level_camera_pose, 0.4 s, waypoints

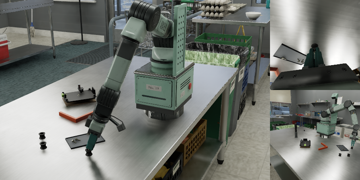R -183 670 1194, -35 93 6, -15 1 -99, 8. Camera 713, -1 35 94, 100 2 0
R454668548465593506485501401008

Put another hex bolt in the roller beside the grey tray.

R454668548465593506485501401005
